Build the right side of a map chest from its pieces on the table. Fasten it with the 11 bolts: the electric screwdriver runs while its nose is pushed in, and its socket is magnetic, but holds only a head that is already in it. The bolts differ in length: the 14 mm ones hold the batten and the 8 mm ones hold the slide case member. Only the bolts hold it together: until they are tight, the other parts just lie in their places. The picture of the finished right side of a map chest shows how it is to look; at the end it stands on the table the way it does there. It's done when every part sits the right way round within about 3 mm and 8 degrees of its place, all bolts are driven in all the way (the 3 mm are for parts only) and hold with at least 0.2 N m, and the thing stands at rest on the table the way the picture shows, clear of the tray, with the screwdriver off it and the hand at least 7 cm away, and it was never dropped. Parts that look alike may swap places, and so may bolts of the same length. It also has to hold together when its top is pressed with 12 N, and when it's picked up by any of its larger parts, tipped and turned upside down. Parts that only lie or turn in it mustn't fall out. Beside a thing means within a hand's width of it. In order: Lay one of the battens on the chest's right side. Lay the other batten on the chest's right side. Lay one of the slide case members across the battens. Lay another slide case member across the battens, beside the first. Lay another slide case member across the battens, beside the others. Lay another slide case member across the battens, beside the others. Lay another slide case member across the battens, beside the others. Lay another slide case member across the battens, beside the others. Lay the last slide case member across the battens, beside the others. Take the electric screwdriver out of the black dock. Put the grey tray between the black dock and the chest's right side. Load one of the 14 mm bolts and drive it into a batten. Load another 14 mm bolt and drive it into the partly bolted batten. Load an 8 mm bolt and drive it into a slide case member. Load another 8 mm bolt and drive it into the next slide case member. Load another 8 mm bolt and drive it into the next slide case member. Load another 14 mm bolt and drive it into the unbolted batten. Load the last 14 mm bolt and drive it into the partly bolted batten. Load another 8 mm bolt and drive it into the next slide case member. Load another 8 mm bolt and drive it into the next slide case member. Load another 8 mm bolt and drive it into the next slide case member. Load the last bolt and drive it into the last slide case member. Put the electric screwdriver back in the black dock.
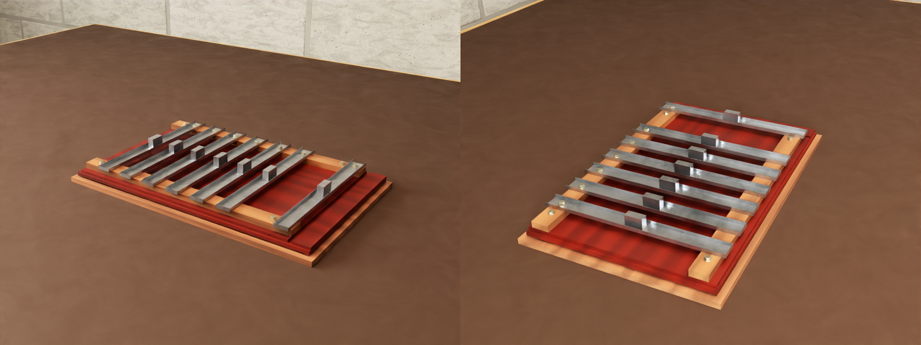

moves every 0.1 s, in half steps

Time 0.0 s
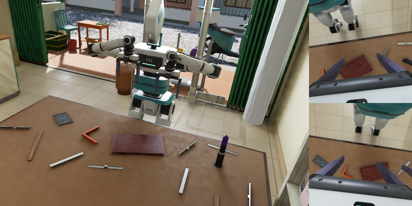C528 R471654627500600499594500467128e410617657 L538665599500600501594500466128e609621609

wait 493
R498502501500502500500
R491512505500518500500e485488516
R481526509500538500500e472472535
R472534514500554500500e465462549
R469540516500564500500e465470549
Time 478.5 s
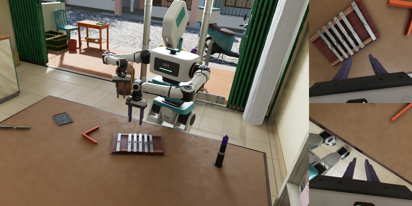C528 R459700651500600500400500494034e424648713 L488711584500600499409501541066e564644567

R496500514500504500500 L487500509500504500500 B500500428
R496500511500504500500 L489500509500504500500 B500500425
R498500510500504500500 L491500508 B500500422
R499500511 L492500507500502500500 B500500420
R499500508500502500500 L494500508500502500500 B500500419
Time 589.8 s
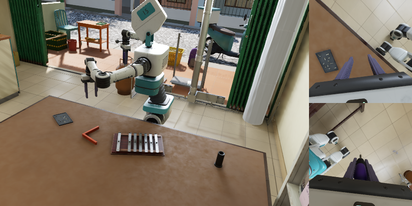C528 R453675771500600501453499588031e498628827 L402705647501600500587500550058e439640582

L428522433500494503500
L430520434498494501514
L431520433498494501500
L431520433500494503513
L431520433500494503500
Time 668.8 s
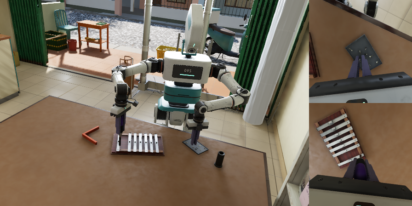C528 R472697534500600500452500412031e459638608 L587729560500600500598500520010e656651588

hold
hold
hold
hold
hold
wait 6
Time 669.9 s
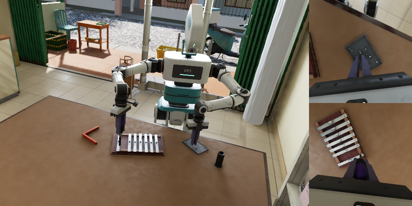C528 R472697534500600500452500412031e459638608 L587729560500600500598500520010e656651588

hold
hold
hold
hold
hold
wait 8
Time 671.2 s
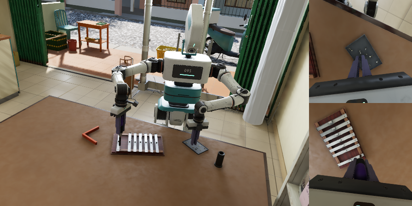C528 R472697534500600500452500412031e459638608 L587729560500600500598500520010e656651588

hold
hold
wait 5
R503502500
R507508496
R507514496e505498496
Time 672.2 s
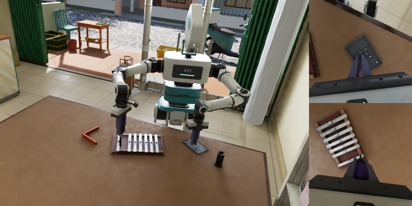C528 R473699534500600500452500412031e459638607 L587729560500600500598500520010e656651588

R506516498
R504514499
R503512500
R502506499
hold
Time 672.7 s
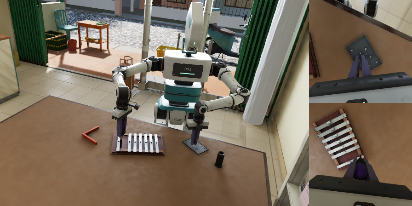C528 R474701534499600500452500412031e460638607 L587729561500600500598500520010e656650588

hold
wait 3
R500504500
R500500500
R500496500
R500498497
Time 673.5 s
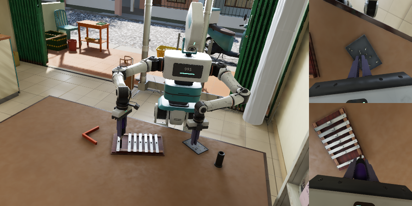C528 R474701534499600500452500412031e460638607 L587729560500600500598500520010e656650588

R500500497
R502502499
R500504500
hold
R500500500
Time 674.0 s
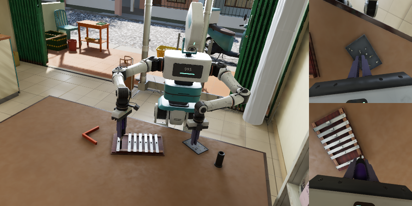C528 R474702533500600500452500412031e460639607 L587729560500600500598500520010e656650588

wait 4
R501500502
R500502503
R498502501
R500504500
R501504502
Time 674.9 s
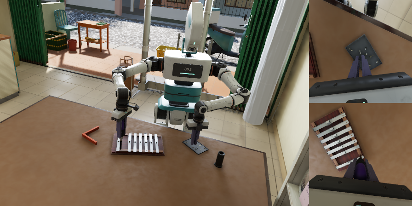C528 R474703533500600500452500412031e460639607 L587729560500600500598500520010e656650588

R501504502
R500506503
hold
hold
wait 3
R500504500
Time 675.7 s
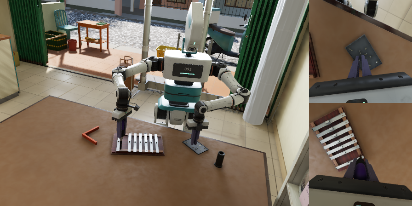C528 R474703534499600499452499412031e460639607 L587729560500600500598500520010e656650588

R500502500504500499500
R498502494509500498500
R498504491511500498500
R505504496507500505500
R513504502501500513500
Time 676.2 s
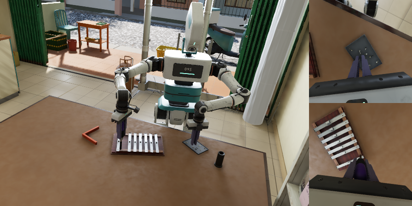C528 R474703532497600504452503412031e465639603 L587729560500600500598500520010e656650588

R510504512491500511500
R504504517484500503500
R494502518486500493500
R485502513493500485500
R484502503503500482500
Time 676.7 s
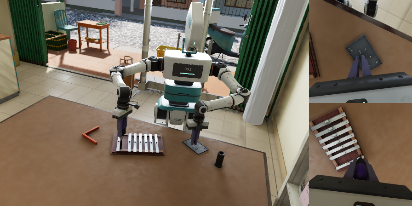C528 R473703535501600493452495412031e455640612 L587729560500600500598500520010e656650588

R485504495511500485500
R495504488515500495500
R504504489514500507500
R509502495505498512500
R508502503498500510500
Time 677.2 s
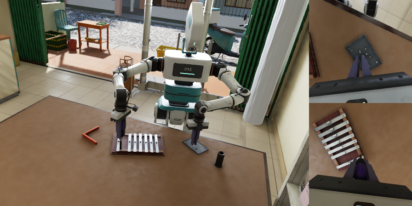C528 R473703533500600501452501412031e462639606 L587729560500600500598500520010e656650588

R504502507495500504500
hold
hold
hold
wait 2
R501506502
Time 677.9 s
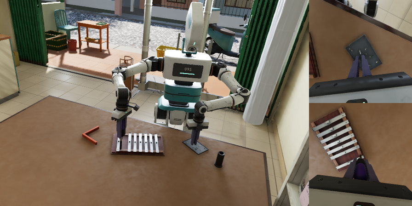C528 R474703534500600499452499412031e459639607 L587729560500600500598500520010e656650588

R500508503
R500512503
R501516504
R501514504
hold
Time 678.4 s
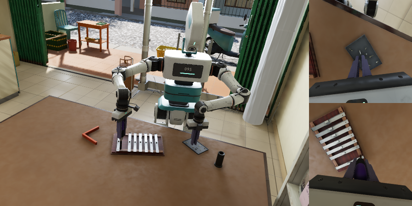C528 R474704534499600498452498412031e459640608 L587729560500600500598500520010e656650588

hold
hold
hold
hold
R503512503
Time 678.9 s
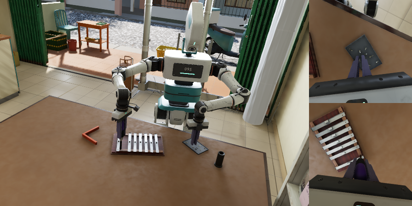C528 R474704534499600498452498412031e459640608 L587729560500600500598500520010e656650588

hold
R501512504
hold
hold
hold
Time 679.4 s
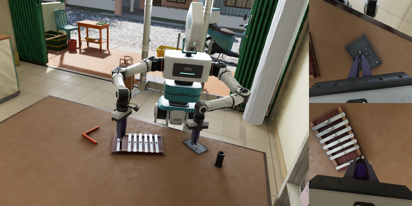C528 R474704534499600498452498412031e459640608 L587729560500600500598500520010e656650588

hold
hold
hold
hold
hold
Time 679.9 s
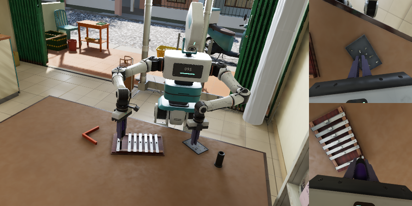C528 R474704534499600498452498412031e459640608 L587729560500600500598500520010e656650588

hold
hold
R501510502
R501504502
R500498500
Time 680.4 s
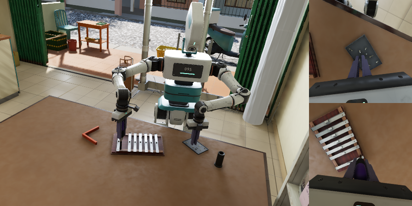C528 R474704534499600499452499412031e459640608 L587729560500600500598500520010e656650588

R500498500
hold
hold
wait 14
R500504503
R500508503
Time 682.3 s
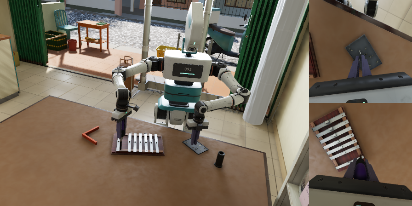C528 R474704534500600499452499412031e460639607 L587729560500600500598500520010e656650588

R501512504
R501514504
R501514504
hold
R501512504
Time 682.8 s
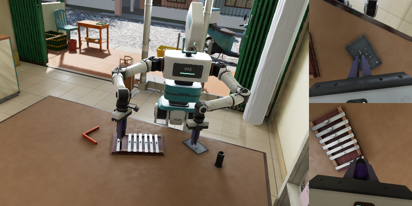C528 R474705534499600498452498412031e459640608 L587729560500600500598500520010e656650588

hold
hold
hold
hold
hold
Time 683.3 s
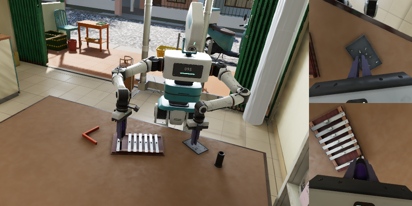C528 R474705534499600498452498412031e459640608 L587729560500600500598500520010e656650588

hold
R500512503
hold
hold
hold
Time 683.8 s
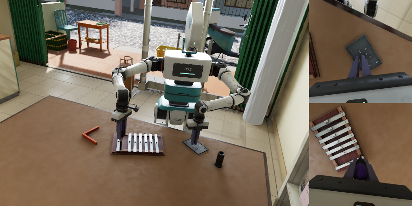C528 R474705534500600499452499412031e459640608 L587729560500600500598500520010e656650588

hold
hold
hold
R501512504
hold
